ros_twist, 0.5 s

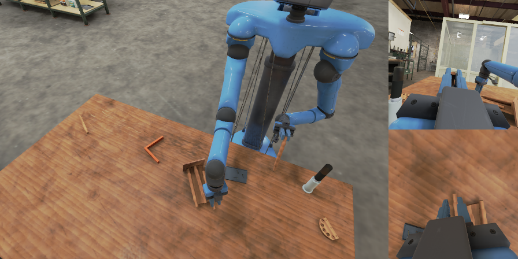R 736 -64 829, 14 13 -98, 65 -76 -1, 22. L 374 134 991, 91 9 41, 11 -99 -3, 13. Base. Camera 1079 2 1724, -59 -28 -76, -43 90 -1

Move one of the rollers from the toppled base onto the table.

right_twist: {linear: {x: 0.005, y: -0.003, z: -0.059}, angular: {x: -0.02, y: 0.02, z: -0.02}}
right_gripper: {position: 0.022}
left_twist: {linear: {x: 0.000, y: 0.000, z: 0.000}, angular: {x: 0.00, y: 0.00, z: 0.00}}
left_gripper: {position: 0.000}
cmd_vel: {linear: {x: 0.000, y: 0.000}, angular: {z: 0.000}}
